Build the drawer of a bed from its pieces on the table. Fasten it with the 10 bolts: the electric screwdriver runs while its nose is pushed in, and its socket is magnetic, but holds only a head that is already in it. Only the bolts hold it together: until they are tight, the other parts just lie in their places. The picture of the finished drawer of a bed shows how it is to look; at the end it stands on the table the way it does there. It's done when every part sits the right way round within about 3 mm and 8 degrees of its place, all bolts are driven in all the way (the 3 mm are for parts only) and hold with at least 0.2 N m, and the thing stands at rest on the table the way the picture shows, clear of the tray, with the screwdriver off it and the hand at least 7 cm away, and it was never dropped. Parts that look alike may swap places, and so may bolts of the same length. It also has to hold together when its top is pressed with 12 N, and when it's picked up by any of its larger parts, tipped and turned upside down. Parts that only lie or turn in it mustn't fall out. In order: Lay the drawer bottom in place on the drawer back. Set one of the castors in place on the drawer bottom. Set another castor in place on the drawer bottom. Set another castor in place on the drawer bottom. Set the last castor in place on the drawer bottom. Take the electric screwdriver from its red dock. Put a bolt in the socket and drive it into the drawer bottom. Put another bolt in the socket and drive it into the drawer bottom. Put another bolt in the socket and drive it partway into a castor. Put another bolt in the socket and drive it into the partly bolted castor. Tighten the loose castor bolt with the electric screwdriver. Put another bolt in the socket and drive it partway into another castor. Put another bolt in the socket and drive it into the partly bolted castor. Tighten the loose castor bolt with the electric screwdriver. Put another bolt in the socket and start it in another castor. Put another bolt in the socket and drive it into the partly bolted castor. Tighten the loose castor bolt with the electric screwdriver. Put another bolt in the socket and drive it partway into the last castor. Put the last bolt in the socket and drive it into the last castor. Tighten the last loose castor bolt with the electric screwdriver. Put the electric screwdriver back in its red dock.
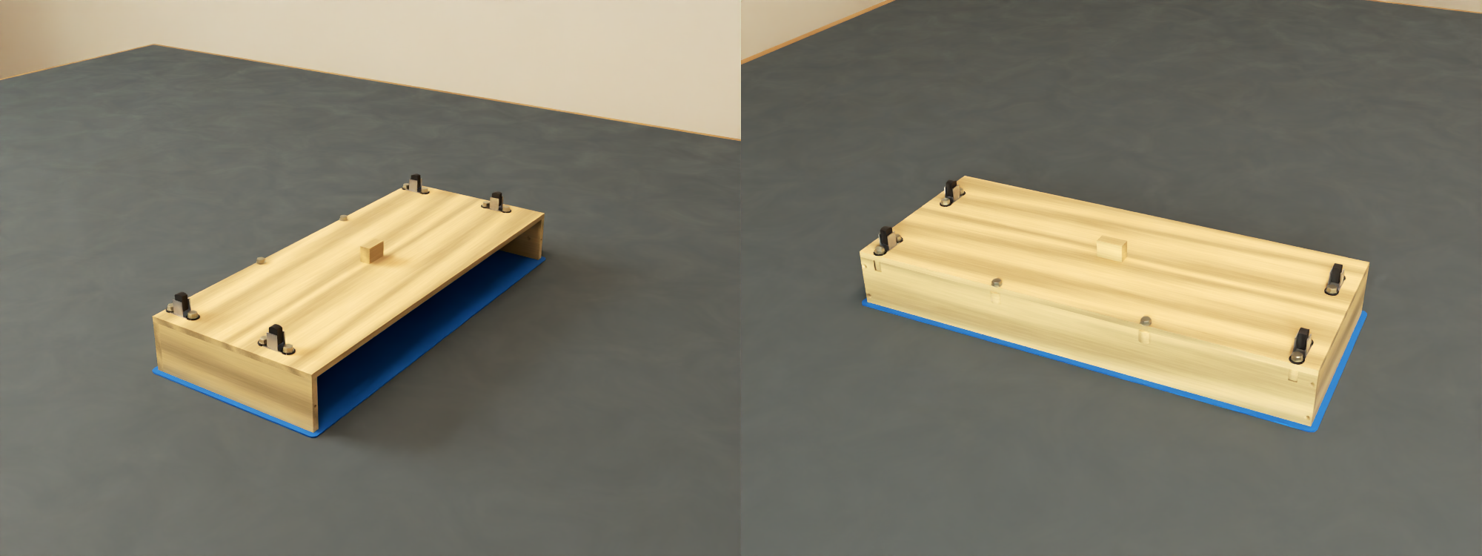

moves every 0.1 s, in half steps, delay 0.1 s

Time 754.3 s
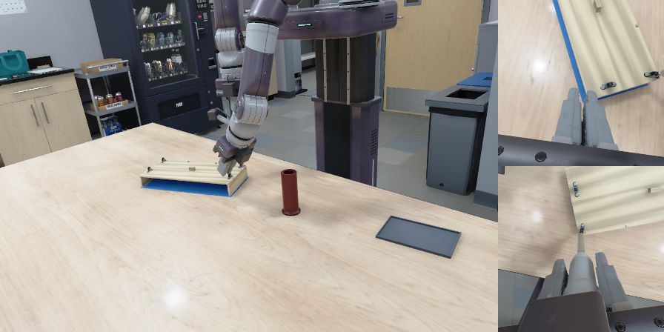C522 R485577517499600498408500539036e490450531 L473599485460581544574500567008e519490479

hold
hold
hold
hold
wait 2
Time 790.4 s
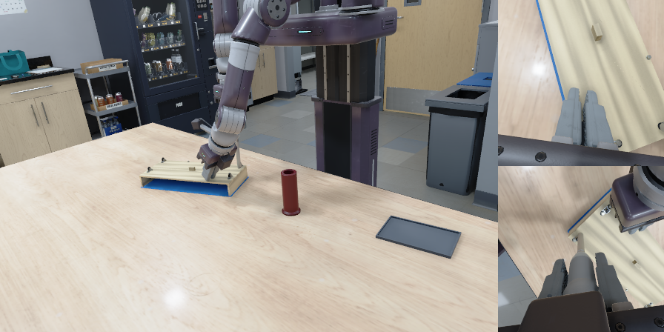C522 R483580515498600498421498439035e490455533 L459608500461581544574500567008e511501491

R502496501
hold
hold
hold
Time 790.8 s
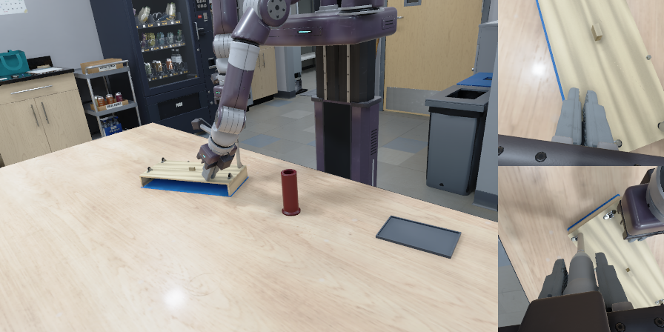C522 R483580515499600498427498431035e490455533 L459608500461581544574500567008e511501491

hold
hold
hold
hold
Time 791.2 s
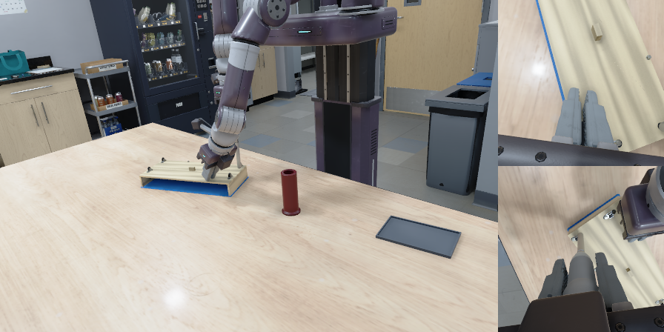C522 R483580515499600498427498432035e490455533 L459608500461581544574500567008e511501491

hold
hold
hold
R501500503
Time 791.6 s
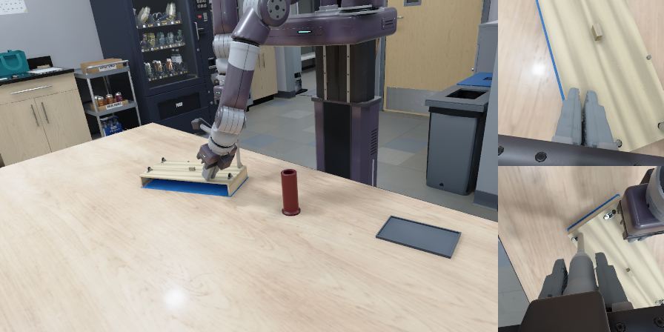C522 R483580515499600498427498432035e490455533 L459608500461581544574500567008e511501491

R501504503
R501508503498522499500
R500508500498554499500
R499504502498572499500
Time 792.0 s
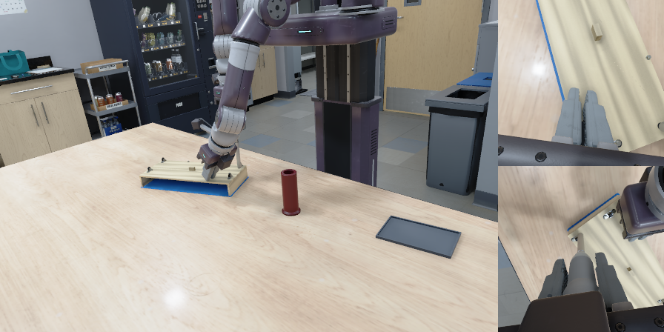C522 R483581515499600498423498436035e489456533 L460608500461581544574500567008e511501491

R499504502498576499500
R499506502498576499500
R498506504498576499500
R498504504496576498500
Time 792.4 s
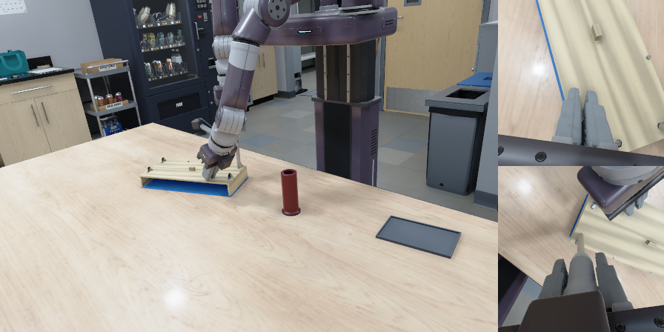C522 R482581514498600498401498487035e490457533 L460608500461581544574500567008e511501491

R498506504499576497500
R498506504499554497500
R500506504498524499500
hold
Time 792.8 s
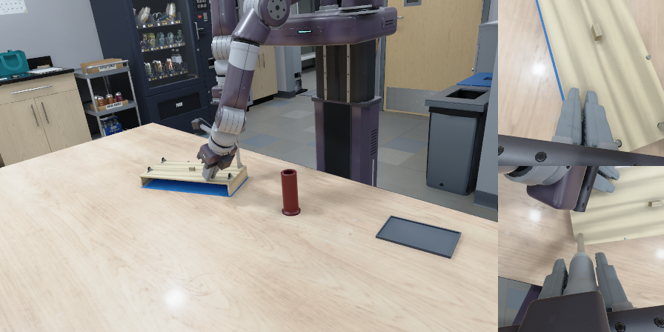C522 R482581515499600498407500537035e489457534 L460608500461581544574500567008e511501491

hold
R501506503
R501506503500502500500
R501506503
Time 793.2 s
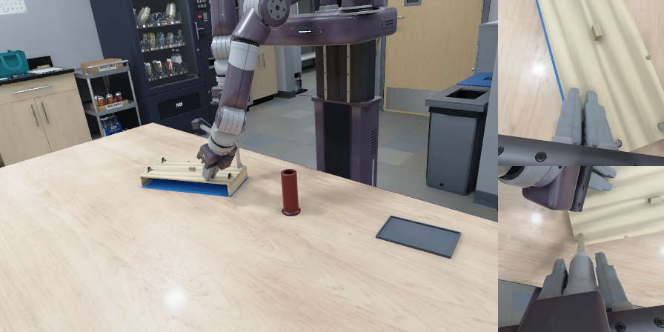C522 R482582515499600498408500539035e489457534 L460608500461581544574500567008e511501491

hold
R503506504
R502498501500500500500 L502498501
hold
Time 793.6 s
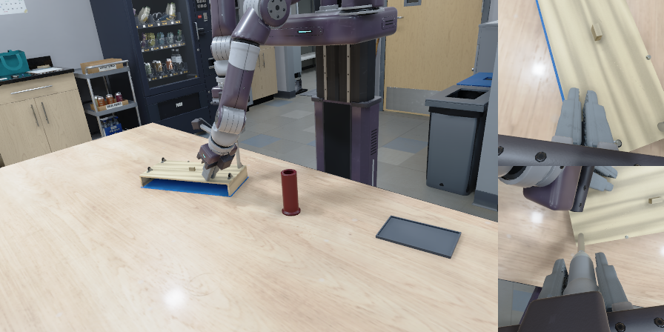C522 R482582515499600498408500538035e489457534 L460608500461581544574500567008e511501491

hold
hold
hold
hold
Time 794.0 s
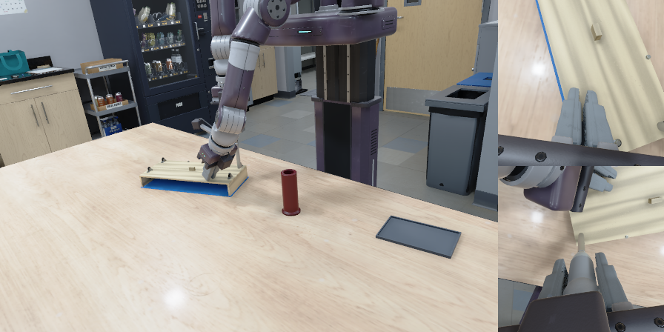C522 R482581514499600498408500539035e489457534 L460608500461581544574500567008e511501491

hold
hold
hold
hold
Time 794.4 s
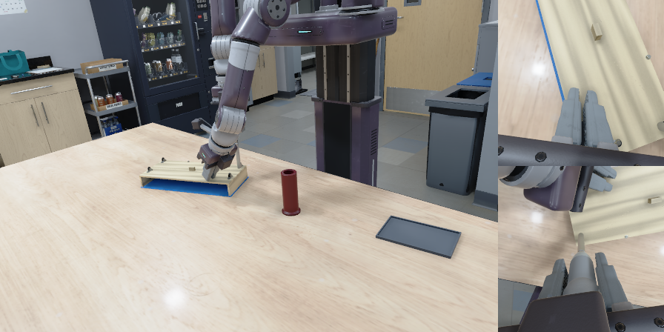C522 R482581514499600498408500539035e489457534 L460608500461581544574500567008e511501491

hold
hold
R501500503 L499502502
L501504503
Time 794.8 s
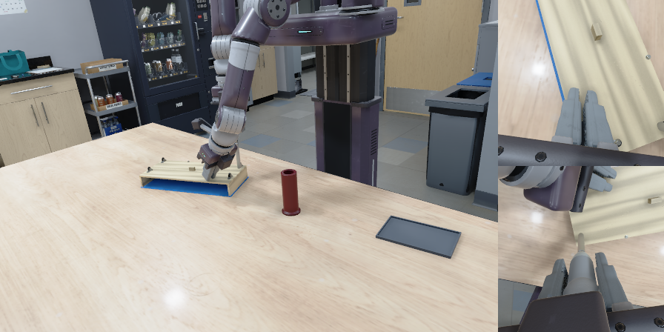C522 R482581514499600498408500539034e489457534 L460608500461581544574500567008e511501491

R499500502 L501504503
R499496502
R499488502
R499480502
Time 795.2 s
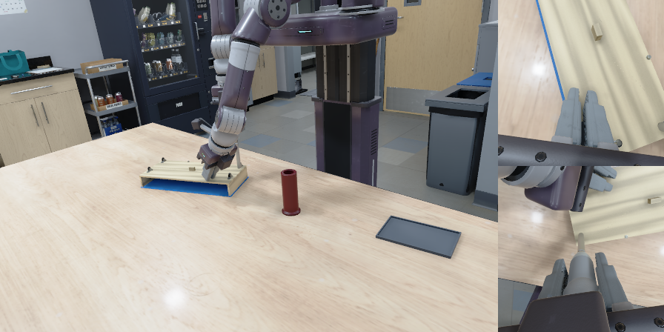C522 R482581514499600498408500539035e489456534 L459608500461581544574500567008e511501491

R497476501
R500482500
R502490501
hold
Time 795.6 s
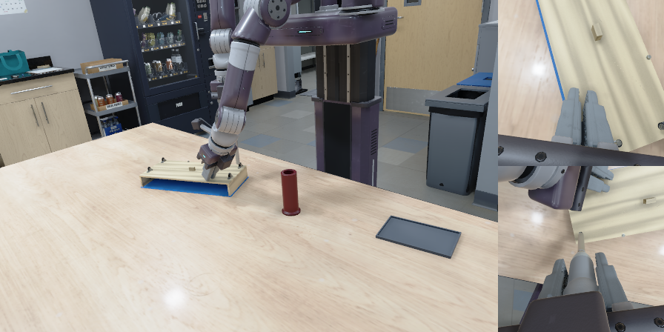C522 R481577514499600498408500539035e489453536 L459608500461581544574500567008e511501491

R499496502
hold
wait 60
R501492503
R501484503
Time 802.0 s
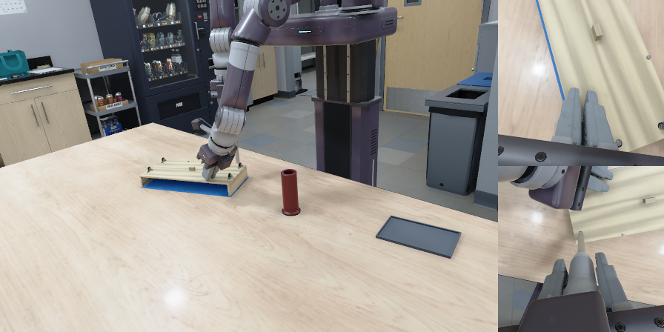C522 R481577514499600498408500539035e489453536 L459608500461581544574500567008e511501491

R502472501
R504458502 L501500503
R504448502 L505490498
R501444503 L512478493
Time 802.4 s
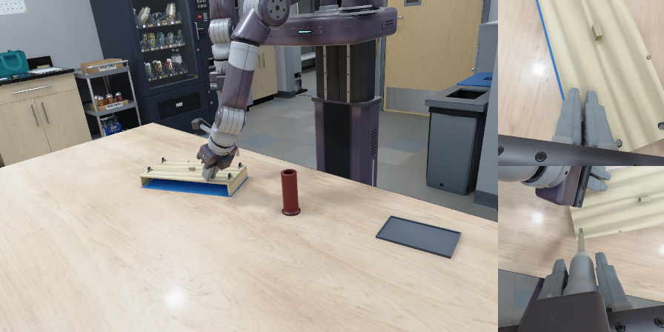C522 R482570515499600498408500539035e490448538 L460608500461581544574500567008e511501491

R499452502 L524466478
R502468501 L538462465499502502532
R503484499 L552462451494510504500
R501494498 L564466439489522506500
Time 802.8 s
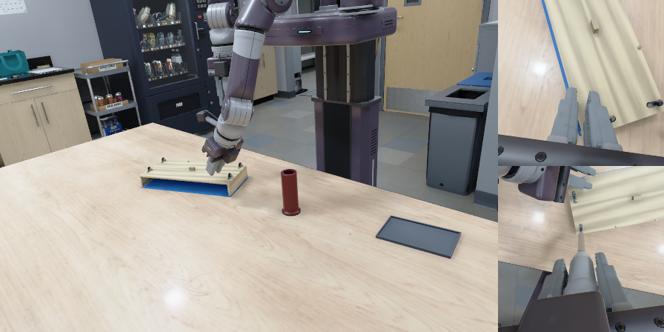C522 R481561515499600498408500539035e492440542 L466601494460581543575502566029e513493487

L574466437480534506500
L576466441473546505500
L576468447467554504500
L574472451464556501500
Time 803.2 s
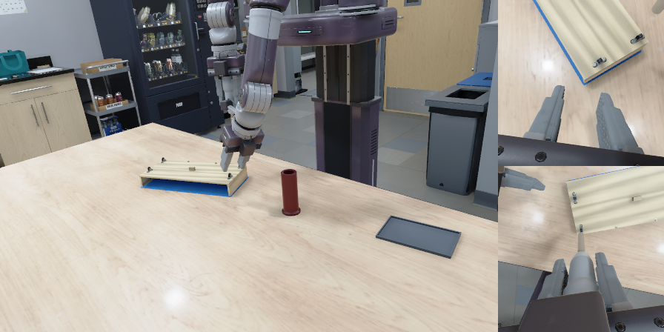C522 R481561514499600498408500539035e492440542 L481594480467586539590515541040e521483478

L570472454462558496500
L565472455463558494500
L566470454464560492500
L569468453467562491500
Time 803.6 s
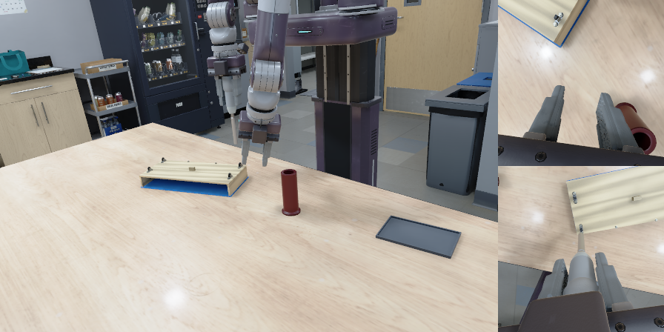C522 R481561514499600498408500539035e492440542 L496588470483595525598519495040e525471476

L569466451469562490500
L570468449472564489500
L565470451476560489500
L560468453482554492500
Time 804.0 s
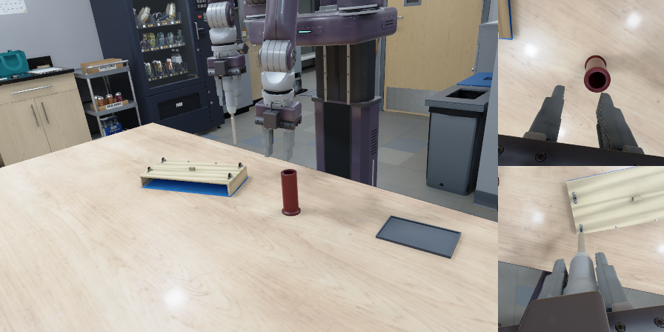C522 R481561514499600498408500539035e492440542 L511582458496600508585508448040e530461475

L548474463487542494500
L533484478493528497500
L519490489496514498500
hold
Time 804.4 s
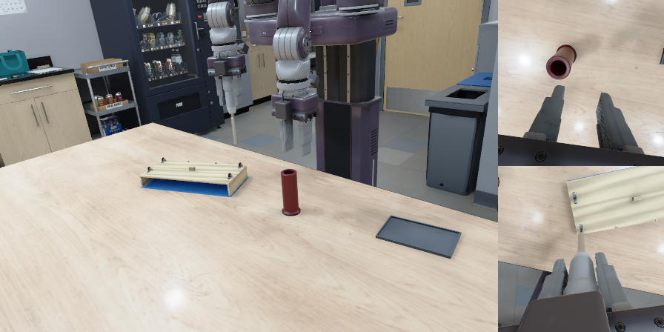C522 R481561514499600498408500539035e492440542 L520577451500600501567501426040e536456473

hold
hold
hold
hold
B500502500
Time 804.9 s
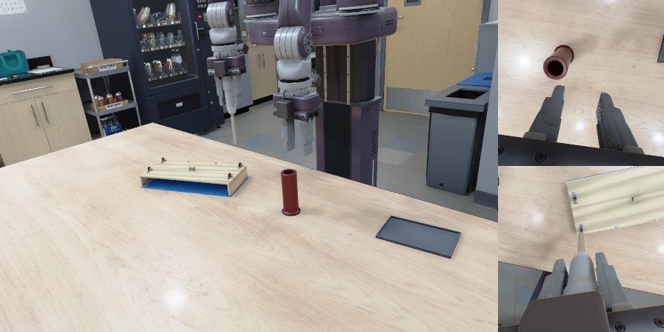C522 R481561514499600498408500539035e492440542 L520577451500600501567501426040e536455473

B501510500
B502522500
B503535499
B504546499
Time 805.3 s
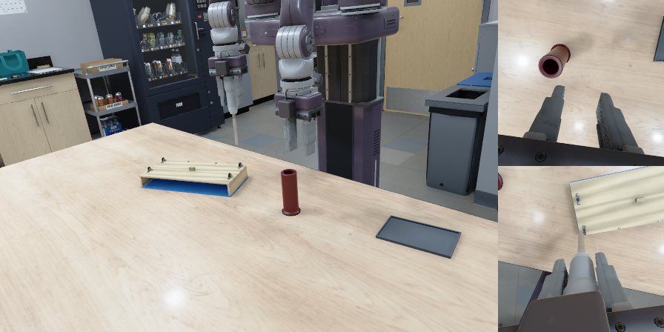C522 R483561512499600498408500539035e495440538 L522576448501600500567500426040e539455469

B505553499
B506557499
B506558500
B505556500
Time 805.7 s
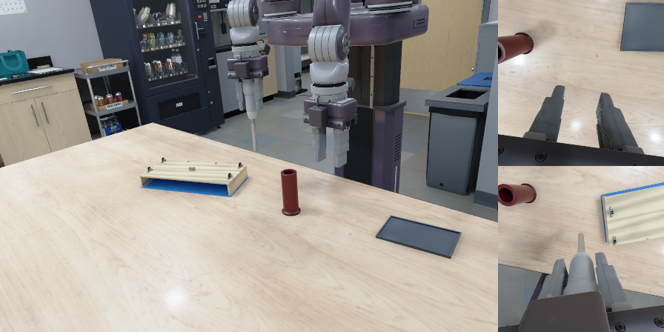C522 R498561492499600498408500539035e508440521 L536577429500600501567501426040e552455451

B504550499
B504542499
B503532500
B502518500
